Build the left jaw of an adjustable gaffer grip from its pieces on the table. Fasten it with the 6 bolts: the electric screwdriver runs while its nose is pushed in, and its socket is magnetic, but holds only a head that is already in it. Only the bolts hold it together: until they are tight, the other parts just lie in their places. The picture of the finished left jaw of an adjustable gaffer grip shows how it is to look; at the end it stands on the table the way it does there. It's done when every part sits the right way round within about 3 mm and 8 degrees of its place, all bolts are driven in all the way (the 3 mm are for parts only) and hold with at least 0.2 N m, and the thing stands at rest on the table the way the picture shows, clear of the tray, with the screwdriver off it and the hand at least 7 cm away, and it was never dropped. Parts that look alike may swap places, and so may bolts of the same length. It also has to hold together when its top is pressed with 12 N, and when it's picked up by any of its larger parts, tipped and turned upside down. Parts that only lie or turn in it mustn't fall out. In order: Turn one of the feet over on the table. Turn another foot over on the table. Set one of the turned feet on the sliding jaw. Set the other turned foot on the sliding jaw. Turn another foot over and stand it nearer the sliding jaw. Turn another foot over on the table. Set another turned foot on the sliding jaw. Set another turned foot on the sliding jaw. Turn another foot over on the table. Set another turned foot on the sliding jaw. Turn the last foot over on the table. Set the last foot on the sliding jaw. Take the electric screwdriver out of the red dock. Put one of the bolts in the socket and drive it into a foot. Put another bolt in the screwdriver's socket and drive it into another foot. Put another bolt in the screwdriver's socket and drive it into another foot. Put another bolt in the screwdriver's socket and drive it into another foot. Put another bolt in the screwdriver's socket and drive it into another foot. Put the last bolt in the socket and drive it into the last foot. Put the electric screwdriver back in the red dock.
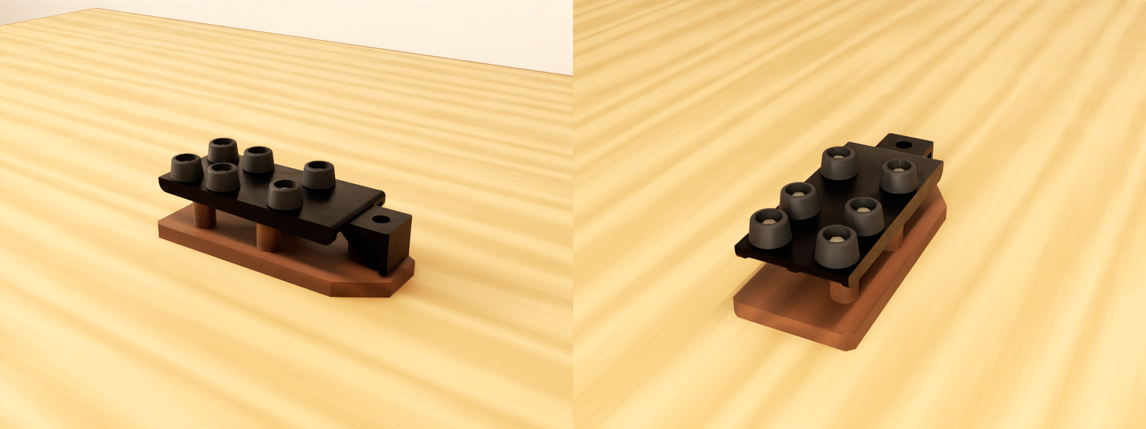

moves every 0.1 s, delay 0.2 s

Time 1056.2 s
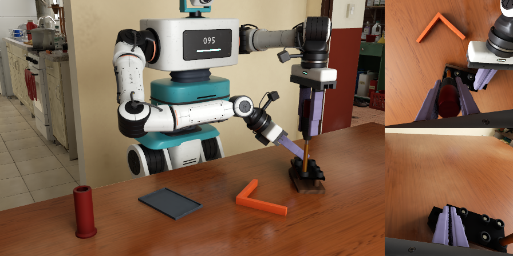C517 R586608523578562510514499401004e461569497 L577579496501600499466501594032e595521568

hold
L499501499
L500501498
L501501498
hold
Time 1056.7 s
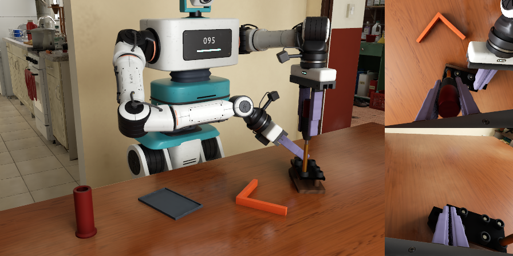C517 R586608523578562510514499401004e461569497 L577579495501600500466501594032e594521568

L502501500
hold
hold
L500501500
hold
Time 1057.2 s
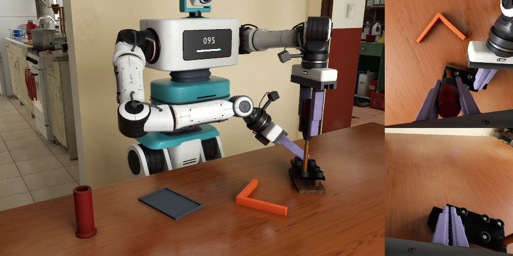C517 R586608523578562510514499401004e461569497 L577579495500600500466500594032e594521568

hold
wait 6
L500502499
L500504499
L500506500
hold
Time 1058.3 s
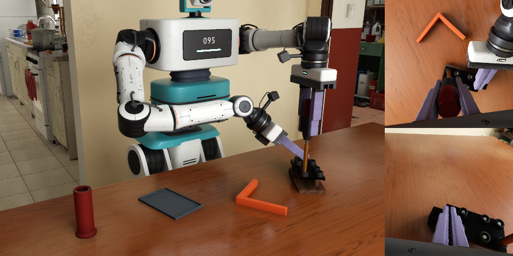C517 R586608523578562510514499401004e461569497 L577579495501600500466501594032e594521568

L501505499
L501506499
hold
L500506500
R498511499
